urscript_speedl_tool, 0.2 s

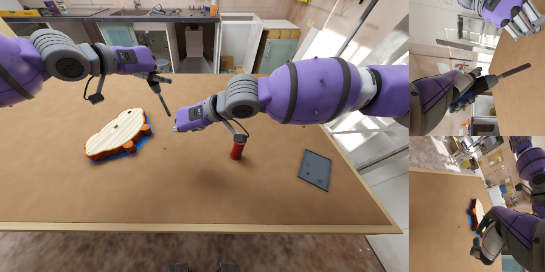R -51 337 310, -15 86 48, -98 -7 -16, 3, tips 18 34 106, 18 60 108, 6 44 74, -10 40 66. L -168 217 451, 1 64 77, -95 24 -19, 0, tips 63 -97 79, 21 -38 83, 5 -33 72, -11 -31 64. Base. Head 0 50. Camera 1246, 0 77 64, 100 0 0

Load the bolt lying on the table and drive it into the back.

speedl(in_tool([0.006, 0.022, 0.033, 0.20, 0.05, 0.67]), a=5) # right
rq_move(248) # right
set_thumb([0.000, 0.000, 0.000]) # right
set_index([0.000, 0.000, 0.000]) # right
set_middle([0.000, 0.000, 0.000]) # right
set_ring([0.000, 0.000, 0.000]) # right
speedl(in_tool([-0.010, 0.149, -0.053, -0.32, -0.52, 0.15]), a=5) # left
rq_move(254) # left
set_thumb([0.000, 0.000, 0.000]) # left
set_index([0.000, 0.000, 0.000]) # left
set_middle([0.000, 0.000, 0.000]) # left
set_ring([0.003, -0.001, -0.005]) # left
set_base([0.000, 0.000, 0.00])
set_head([0.00, 0.00])
